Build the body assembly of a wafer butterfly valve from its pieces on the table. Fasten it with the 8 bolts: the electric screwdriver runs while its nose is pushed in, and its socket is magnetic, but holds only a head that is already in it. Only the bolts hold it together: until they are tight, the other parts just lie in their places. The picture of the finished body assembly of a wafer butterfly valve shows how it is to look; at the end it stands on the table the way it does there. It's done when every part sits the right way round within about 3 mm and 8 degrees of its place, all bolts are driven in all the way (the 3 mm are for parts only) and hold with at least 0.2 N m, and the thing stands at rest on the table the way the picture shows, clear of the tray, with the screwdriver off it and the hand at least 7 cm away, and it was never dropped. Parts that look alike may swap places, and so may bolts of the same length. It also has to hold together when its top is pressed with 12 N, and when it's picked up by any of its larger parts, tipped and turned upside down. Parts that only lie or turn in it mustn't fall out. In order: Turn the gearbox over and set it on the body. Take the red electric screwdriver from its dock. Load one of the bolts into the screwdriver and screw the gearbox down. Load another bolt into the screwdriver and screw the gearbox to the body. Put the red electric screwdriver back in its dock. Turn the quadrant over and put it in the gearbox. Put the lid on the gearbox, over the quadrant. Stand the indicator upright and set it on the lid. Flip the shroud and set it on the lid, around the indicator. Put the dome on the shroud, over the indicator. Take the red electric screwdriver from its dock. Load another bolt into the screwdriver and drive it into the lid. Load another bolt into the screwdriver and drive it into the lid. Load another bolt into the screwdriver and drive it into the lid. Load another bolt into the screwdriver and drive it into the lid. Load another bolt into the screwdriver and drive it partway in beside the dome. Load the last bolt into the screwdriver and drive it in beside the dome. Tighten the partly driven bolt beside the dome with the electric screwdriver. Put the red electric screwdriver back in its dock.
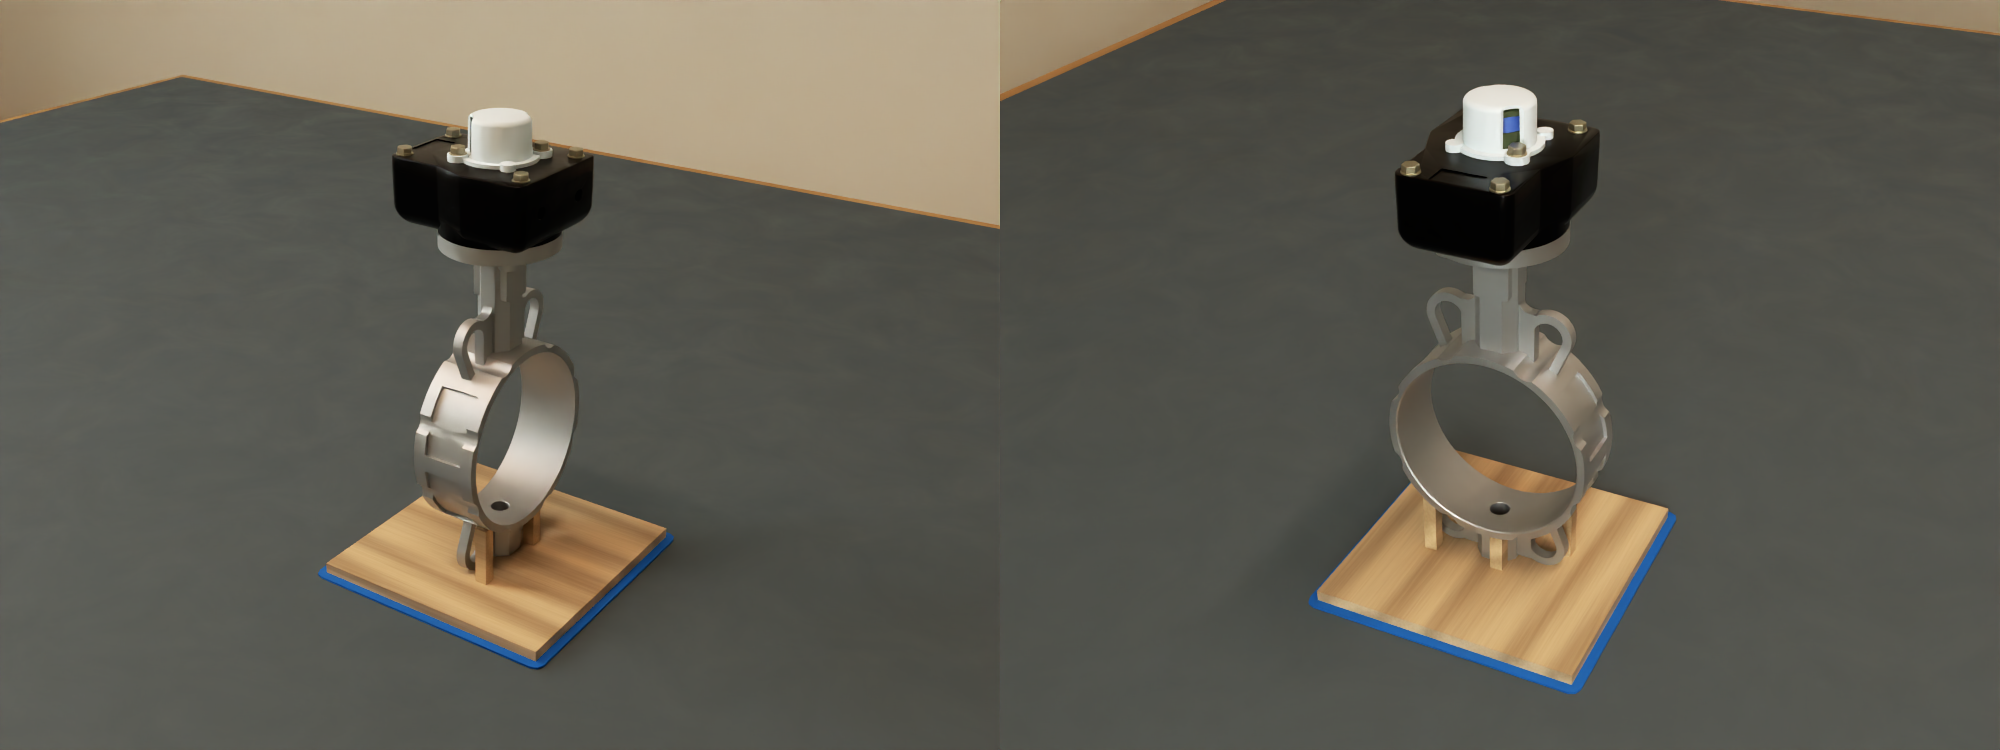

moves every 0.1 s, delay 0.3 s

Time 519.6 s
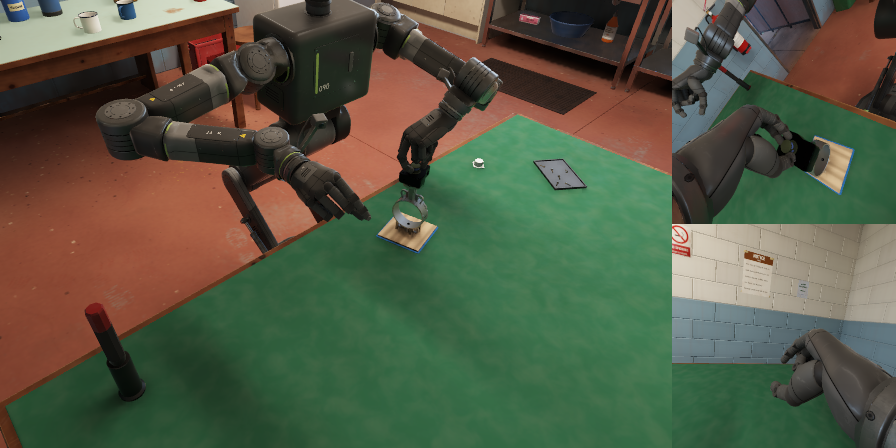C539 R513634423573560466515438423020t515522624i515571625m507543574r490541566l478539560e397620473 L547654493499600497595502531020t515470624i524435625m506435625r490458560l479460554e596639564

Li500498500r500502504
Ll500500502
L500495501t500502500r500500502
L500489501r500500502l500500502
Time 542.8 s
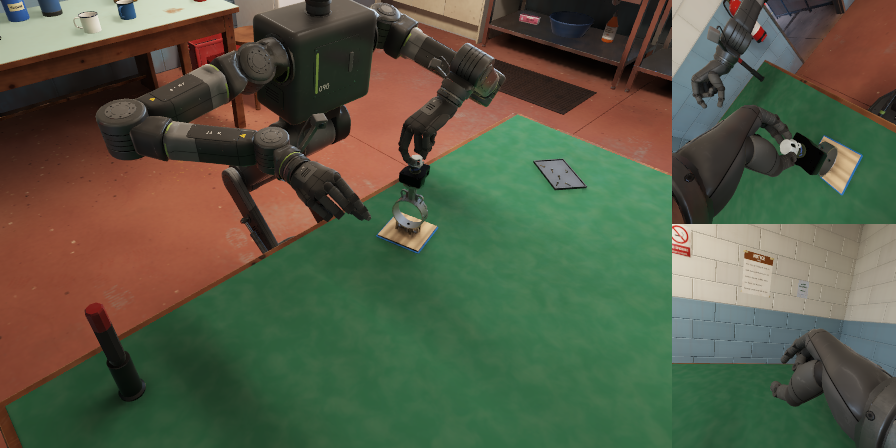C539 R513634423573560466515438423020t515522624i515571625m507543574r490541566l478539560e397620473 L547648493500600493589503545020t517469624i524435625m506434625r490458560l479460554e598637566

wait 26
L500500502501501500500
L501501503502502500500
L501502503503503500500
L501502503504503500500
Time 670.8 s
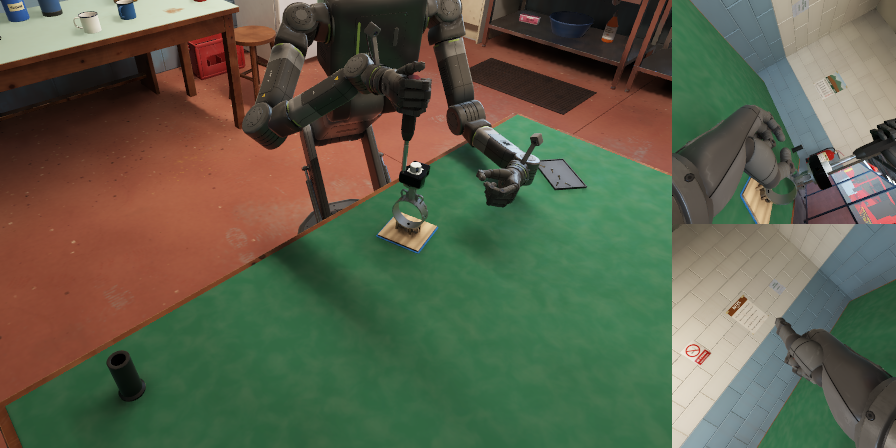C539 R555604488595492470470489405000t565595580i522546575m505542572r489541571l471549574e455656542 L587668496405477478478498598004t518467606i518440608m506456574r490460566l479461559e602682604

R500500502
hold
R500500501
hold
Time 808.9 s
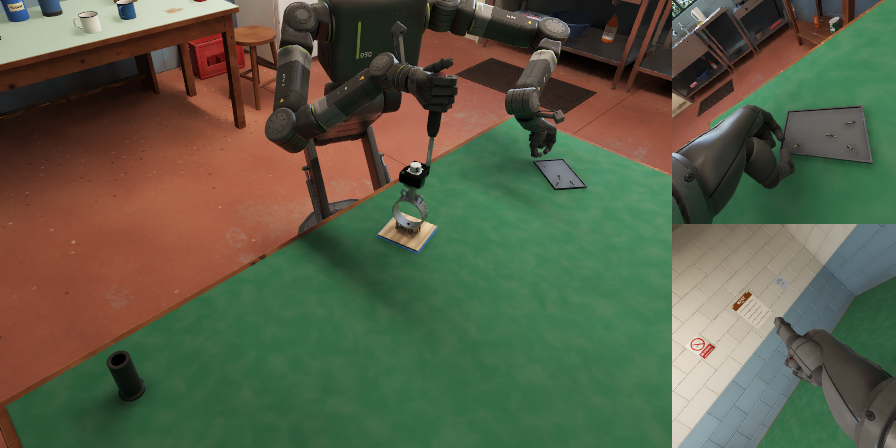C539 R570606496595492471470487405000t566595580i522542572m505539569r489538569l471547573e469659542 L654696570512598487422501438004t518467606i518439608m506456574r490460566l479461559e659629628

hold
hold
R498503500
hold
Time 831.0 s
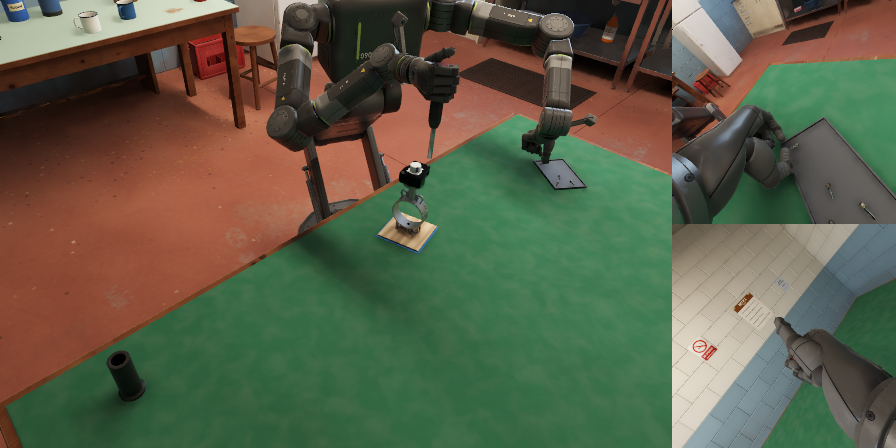C539 R570600496595492471470487405000t566595580i522541571m505537568r489536567l471547573e471656540 L655699572519598503503503400004t518466606i518439608m507456574r490459566l479461560e655621612

L504509500502499499500
L500505501
L499503500500500500500t500498500i500501500
L499501499t500498499l500500499
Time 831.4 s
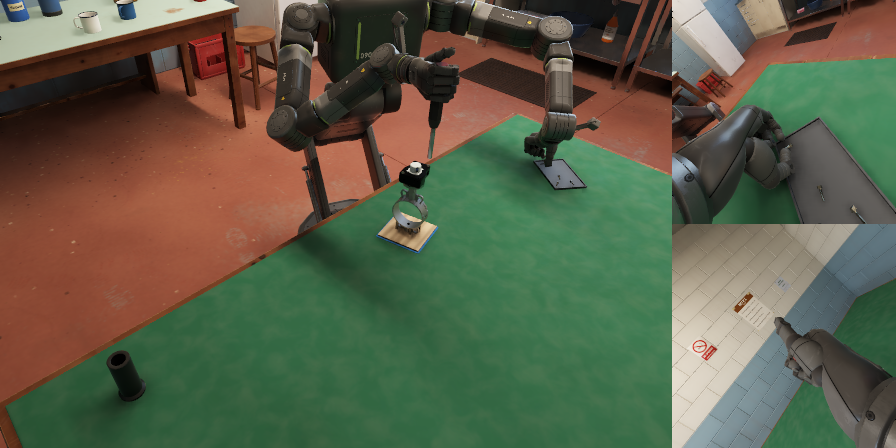C539 R570600496595492471470487405000t566595580i522541571m505537568r489536567l471547573e471656540 L658702571518598505505505400005t518467606i518438607m507456574r490459566l479461560e654623611

L499500497t500498499i500502500m500500497r500500498l500500498
L499499495r500500497l500500497e496498494
L500499495t500499500m500500497r500500497
L499499494t500499500m500500497r500500497l500499498
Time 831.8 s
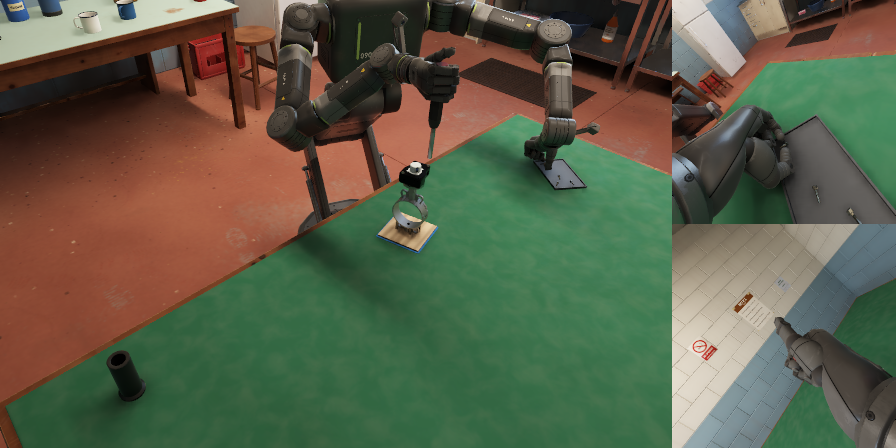C539 R570600496595492471470487405000t566595580i522541571m505537568r489536567l471547573e471656540 L658704571519598507505506400003t518466606i518439607m507456574r490459566l479461560e653624609

L499500495t500499500i500501500r500499498l500499498
L499499495
L500499495t500499500
Lr500500501l500500501
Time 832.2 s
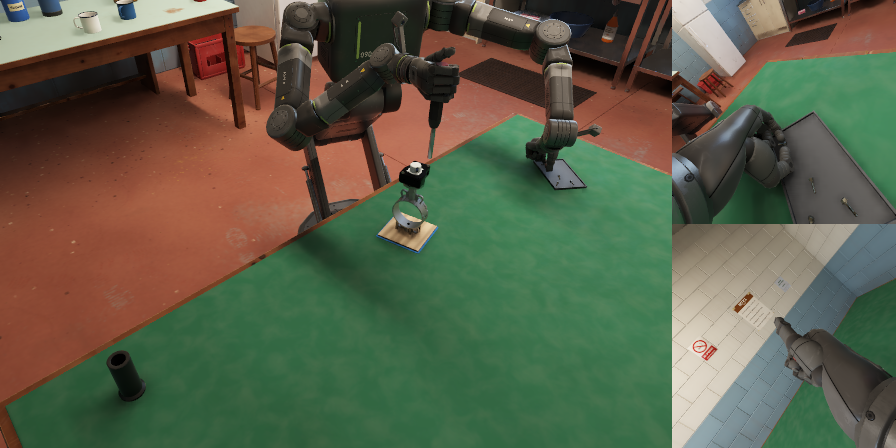C539 R570600496595492471470487405000t566595580i522541571m505537568r489536567l471547573e471656540 L659705569519598507505506400001t518465606i518440607m507456571r490460562l479461557e652624607

Lt500501500i500499500m500500502r500500502l500500502
L498495501499502500500t500503500i500498500m500500505r500502503l501501503
L497490502499504500500t500503501r500501503l501501503
L496488502498507500500m500500502r500500502
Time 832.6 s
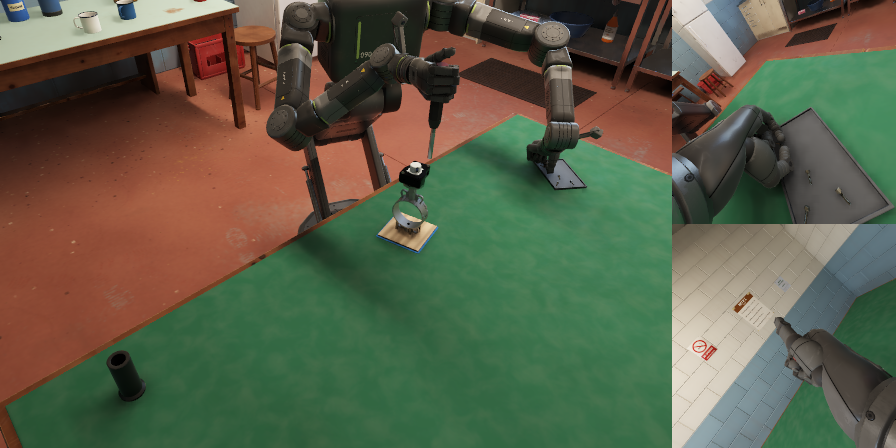C539 R570600496595492471470487405000t566595580i522541571m505537568r489536567l471547573e471656540 L659705567519598507505506400000t518464606i518441607m507456569r490459561l478460555e651625605

L494488503498510500500m499500501r500500502
L493490503498510500500
L493492503498509500500m500500501
L496495502499505500500
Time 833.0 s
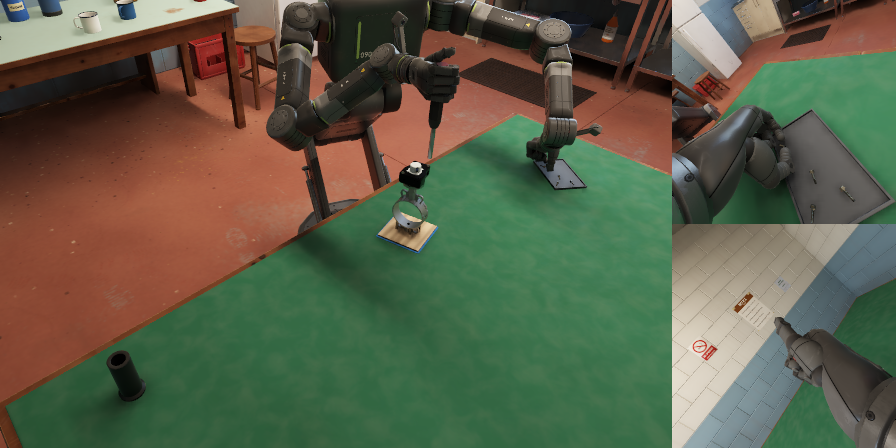C539 R570600496595492471470487405000t566595580i522541571m505537568r489536567l471547573e471656540 L658702567519598504500504400004t518466606i518439607m507456574r490460565l479461559e652623607

hold
L499498501
hold
hold
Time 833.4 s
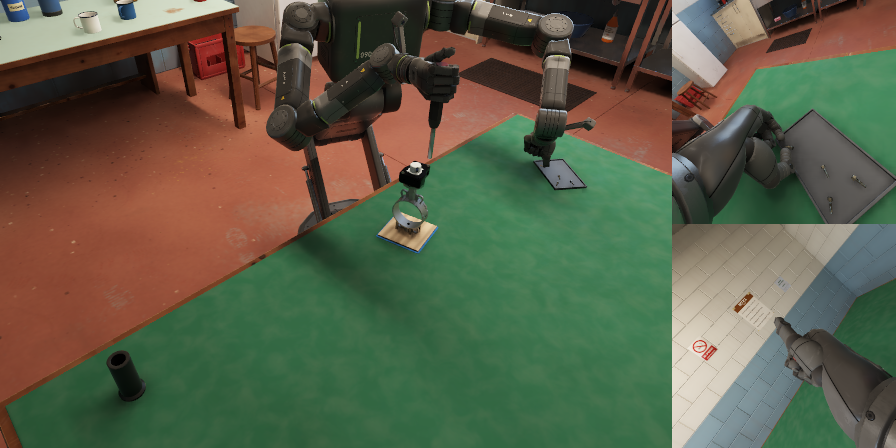C539 R570600496595492471470487405000t566595580i522541571m505537568r489536567l471547573e471656540 L656700568519598499488502401004t518467607i518439607m506457574r490460566l479461559e654621610

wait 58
L499498501499499499500
L500496502498494494500
L502492503495487488500
L503488505492479482500
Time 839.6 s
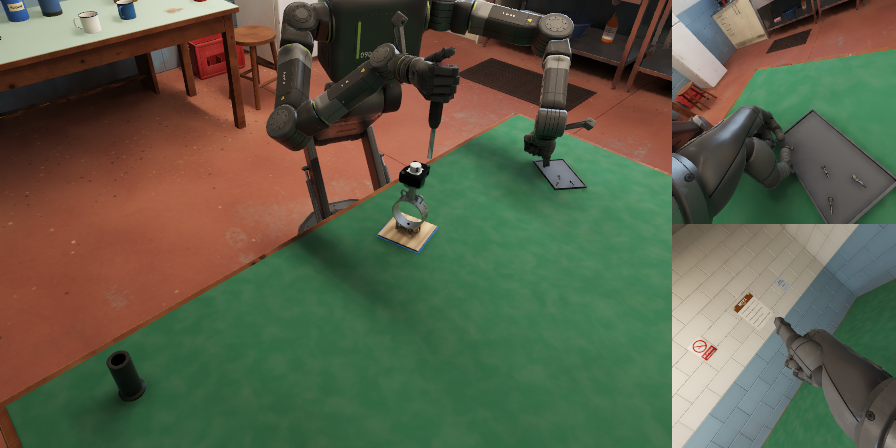C539 R570600496595492471470487405000t566595580i522541571m505537568r489536567l471547573e471656540 L656700568519598500488502401004t518467607i518439607m506457574r490460566l479461559e654621610

L503485507489473477500e502494503
L503484509487469474500
L503483510486468473500
L502483511485467472500
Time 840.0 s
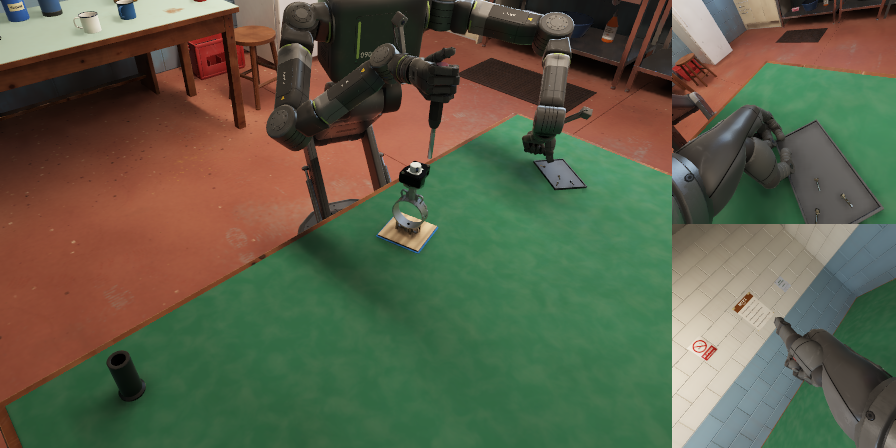C539 R570600496595492471470487405000t566595580i522541571m505537568r489536567l471547573e471656540 L658696569537593498509494401004t518467607i518439607m506457574r490460566l479461559e654620611

L500483511485466472500
L498484511484465473500e502495504
L497485511483465473500
L495486512482465473500
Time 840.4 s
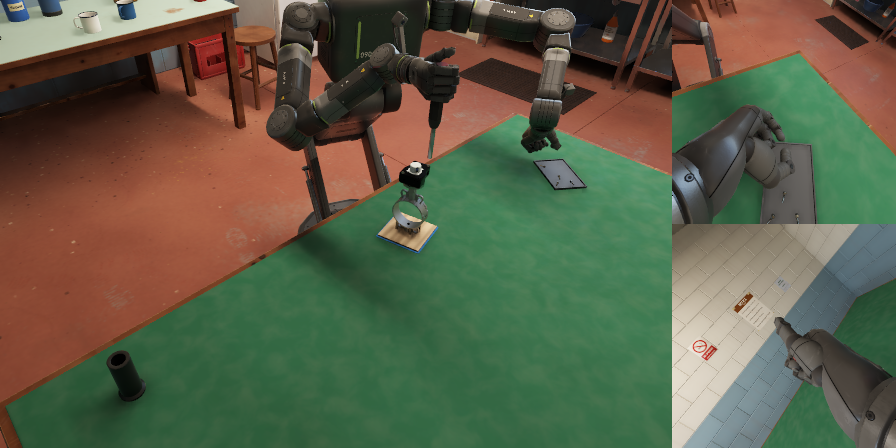C539 R570600496595492471470487405000t566595580i522541571m505537568r489536567l471547573e471656540 L660689573569572506544465417004t518467607i518439607m506457574r490460566l479461559e656618613

L494488512482465473500
L493490511481465474500
L492493511480464474500
L491495509480464474500
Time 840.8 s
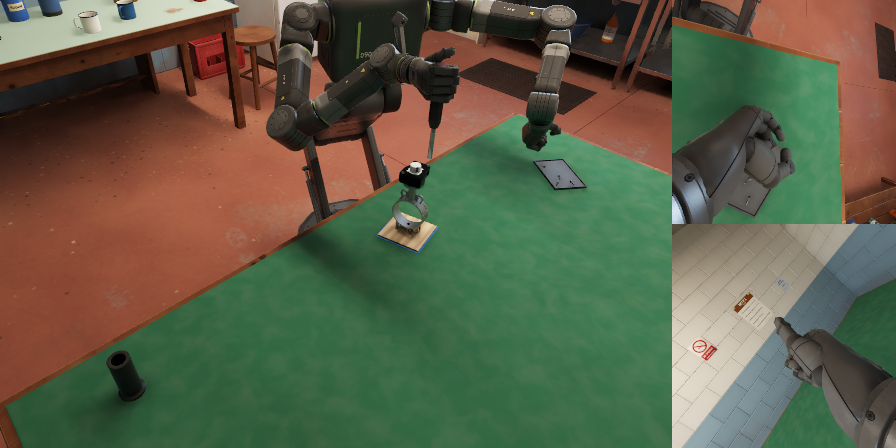C539 R570600496595492471470487405000t566595580i522541571m505537568r489536567l471547573e471656540 L660683578583547530556430455004t518467607i518439607m506457574r490460566l479461559e657617616

L490497508479464475500e502498504
L490499507478464475500
L490501506478464476500
L490503503477464477500
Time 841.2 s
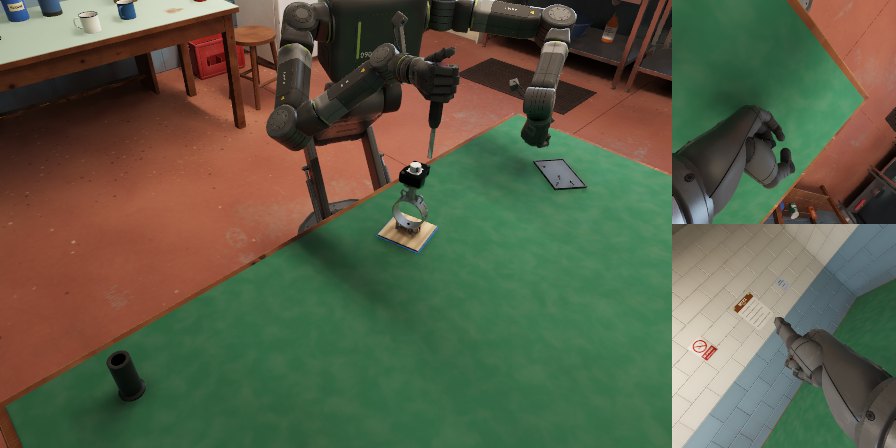C539 R570600496595492471470487405000t566595580i522541571m505537568r489536567l471547573e471656540 L657680583576531557540409496004t518467607i518439607m506457574r490460566l479461559e658617618

L491506502477464477500
L492508500477464478500
L492509498476464478500e501502504
L493510496475464479500
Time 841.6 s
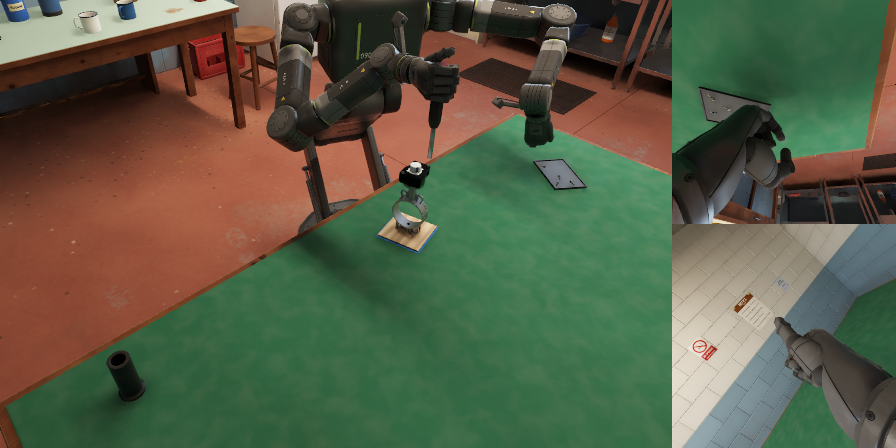C539 R570600496595492471470487405000t566595580i522541571m505537568r489536567l471547573e471656540 L653681586551530580499407536004t518467607i518439607m506457574r490460566l479461559e659617621

L495511495475465479500
L497512494475464480500
L498511493474465481500
L500511491474465482500
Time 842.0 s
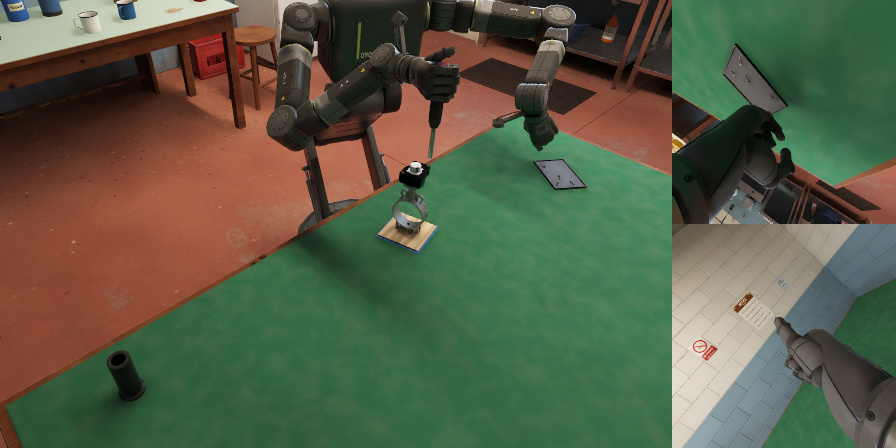C539 R570600496595492471470487405000t566595580i522541571m505537568r489536567l471547573e471656540 L648686585516551585445434550004t518467607i518439607m506457574r490460566l479461559e659619623

L502511491473465482500e500505503
L503510490473465482500
L504508490472466483500
L506507491472465484500
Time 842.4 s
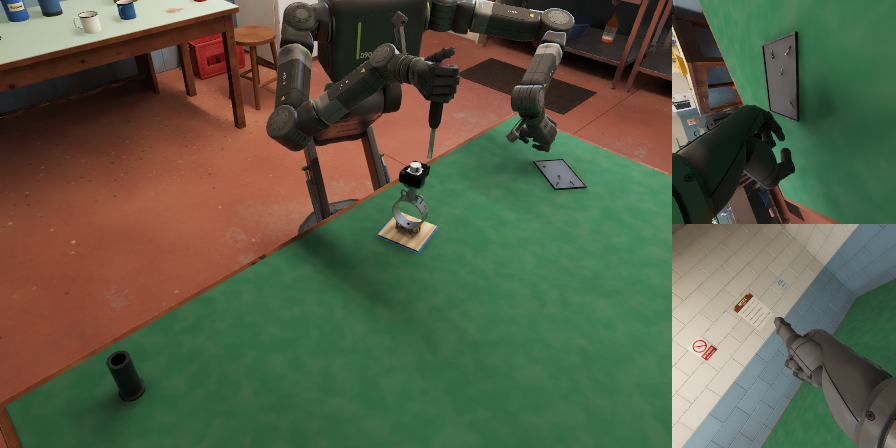C539 R570600496595492471470487405000t566595580i522541571m505537568r489536567l471547573e471656540 L648693581496576565410469531004t518467607i518439607m506457574r490460566l479461559e659622625

L508506492472466485500
L508505493474468486500
L508504494476471487500e500505502
L507502495479476489500
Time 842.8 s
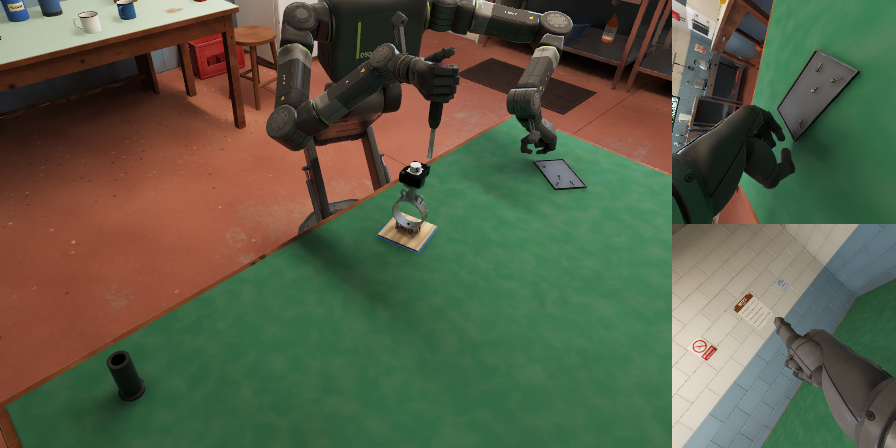C539 R570600496595492471470487405000t566595580i522541571m505537568r489536567l471547573e471656540 L650697575494596528401496490004t518467607i518439607m506457574r490460566l479461559e660624627

L505501496482481492500
L503500498486485494500
L502499499491489496500
L501498500495494497500
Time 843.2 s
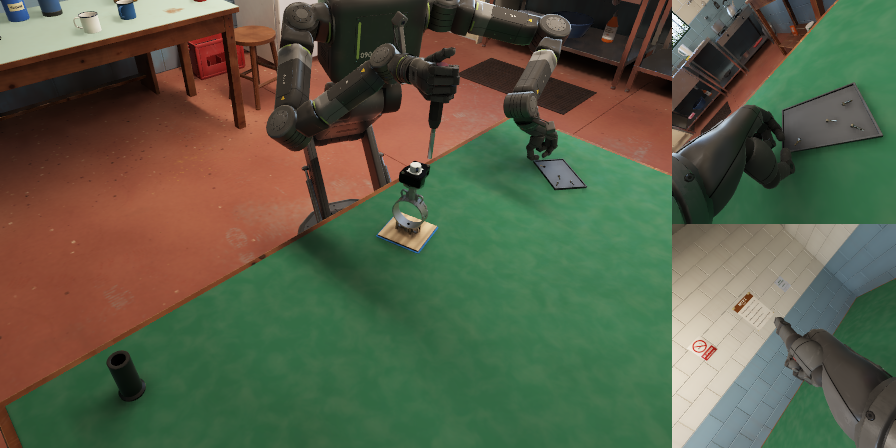C539 R570600496595492471470487405000t566595580i522541571m505537568r489536567l471547573e471656540 L654699571506600496411504454004t518467607i518439607m506457574r490460566l479461559e660627628

L500498500
hold
hold
hold
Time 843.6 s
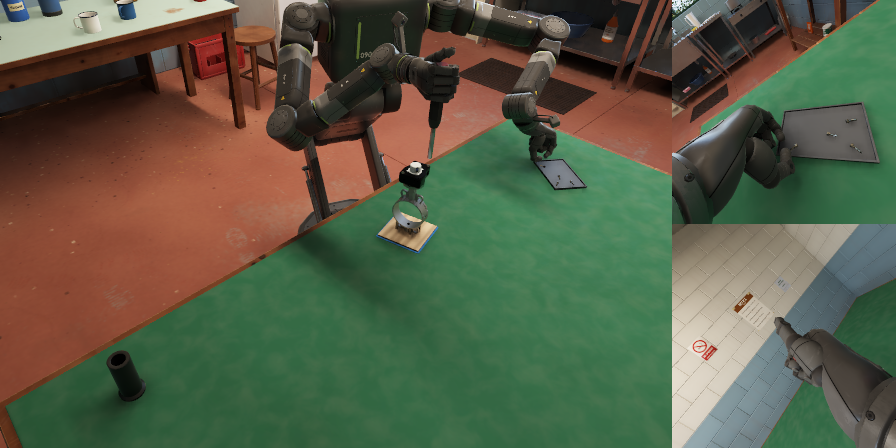C539 R570600496595492471470487405000t566595580i522541571m505537568r489536567l471547573e471656540 L655699570513598486418502443004t518467607i518439607m506457574r490460566l479461559e659628629

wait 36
L499496501
L499487501
L501478502500503500500
L505473505500509500500
L509473509500516500500
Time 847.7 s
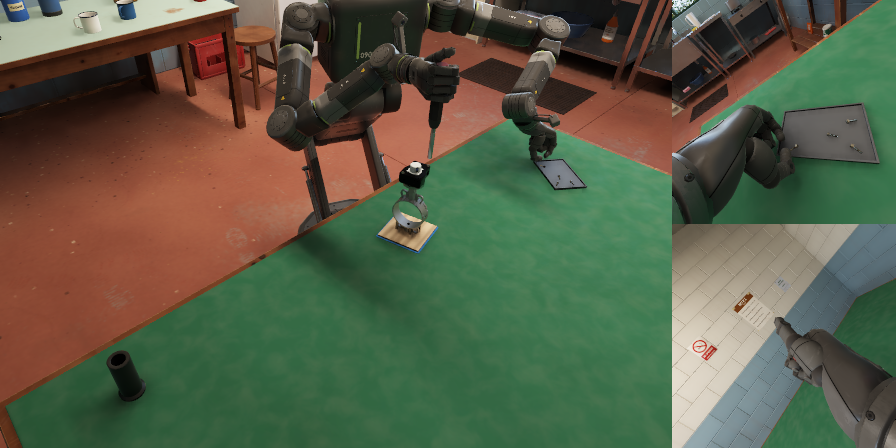C539 R570600496595492471470487405000t566595580i522541571m505537568r489536567l471547573e471656540 L656699570513598485418502443004t518467607i518439607m506457574r490460566l479461559e660628629

L513475511500522500500
L516479512500526500500
L517482513500528500500
L516484514500529500500
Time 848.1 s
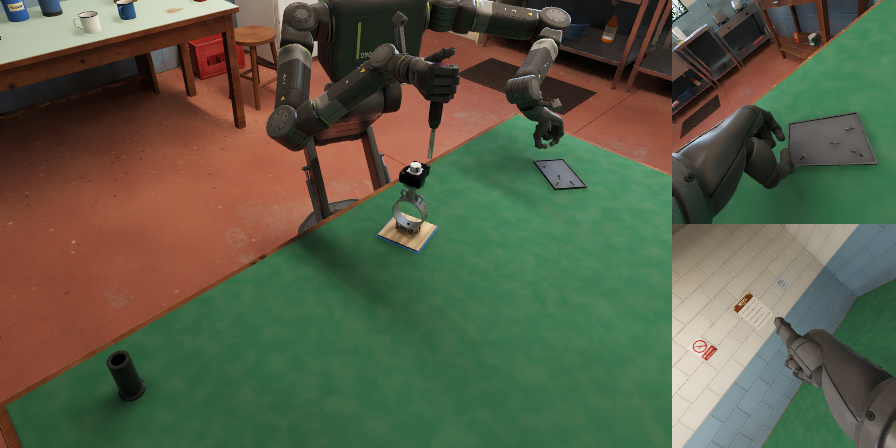C539 R570600496595492471470487405000t566595580i522541571m505537568r489536567l471547573e471656540 L658690572511598484412502453004t518467607i518439607m506457574r490460566l479461559e661624636

L516486514500529499500
L517487514499529499500
L517488514500529500500
L517488514500529501500
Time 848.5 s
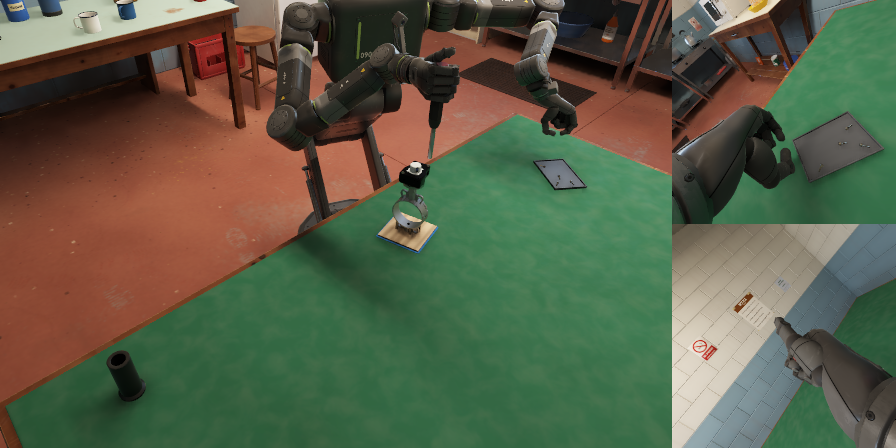C539 R570600496595492471470487405000t566595580i522541571m505537568r489536567l471547573e471656540 L665682578503598481400502494004t518467607i518439607m506457574r490460566l479461559e662618656

L517488513500529500500
L518488514499528500500e484495536
L518489514499525500500
L517490512499522500500
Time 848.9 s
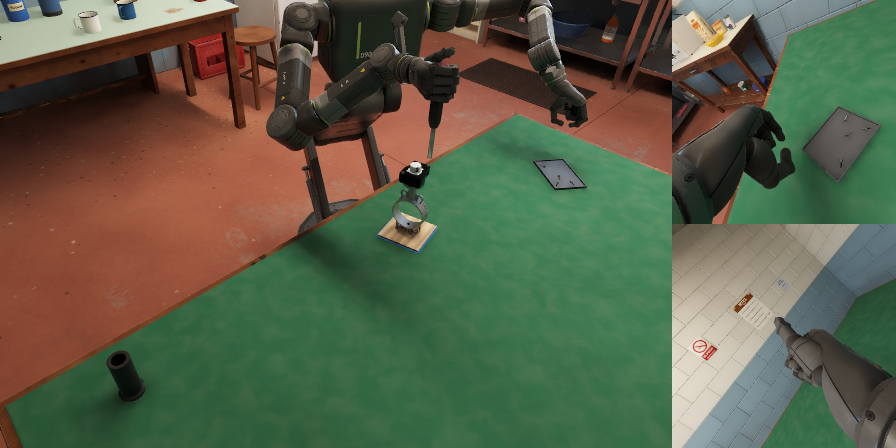C539 R570600496595492471470487405000t566595580i522541571m505537568r489536567l471547573e471656540 L672678583495598482406501534004t518467607i518439607m506457574r490460566l479461559e657614675

L514491511500518500500
L512492509500514500500
L509493507500511500500
L506495505500508499500
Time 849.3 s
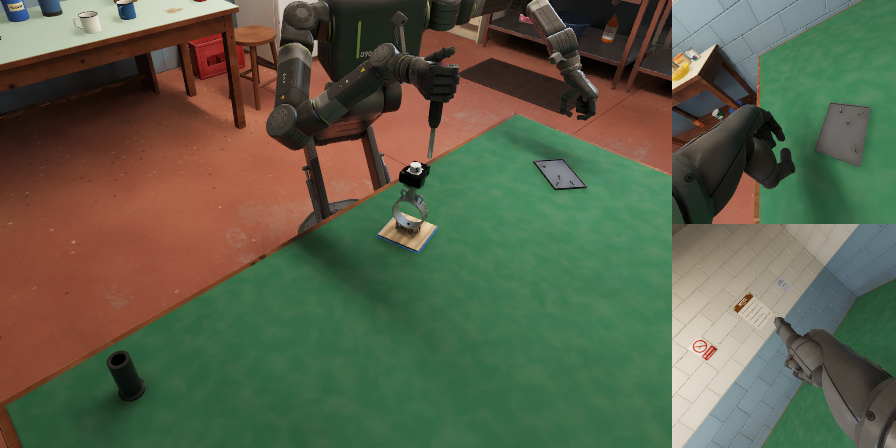C539 R570600497595492471470487405000t566595580i522541571m505537568r489536567l471547573e471656540 L679674588489598484423502563004t518467607i518439607m506457574r490460566l479461559e651612687

L503496503
hold
hold
hold
